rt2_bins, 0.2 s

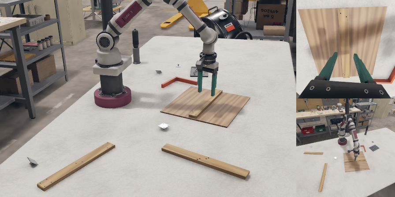R 422 46 830, -2 5 -100, -93 35 4, 53. Camera 624 -1317 1419, -30 86 -41, 95 31 -4

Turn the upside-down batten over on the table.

0 126 119 134 140 136 90 87
